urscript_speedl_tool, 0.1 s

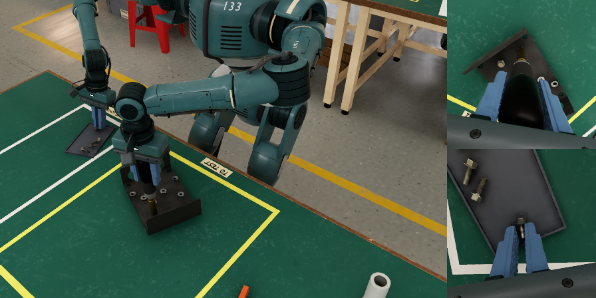R -405 844 1104, -10 98 -18, -88 0 47, 10. L -183 697 711, 1 100 1, -95 0 32, 36. Base. Camera 867, -1 65 76, 100 1 0

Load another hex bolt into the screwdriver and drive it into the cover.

speedl(in_tool([-0.002, 0.003, 0.030, 0.00, 0.00, 0.00]), a=5) # right
rq_move(232) # right
speedl(in_tool([0.000, 0.000, 0.000, 0.00, 0.00, 0.00]), a=5) # left
rq_move(255) # left
set_base([0.000, 0.000, 0.00])
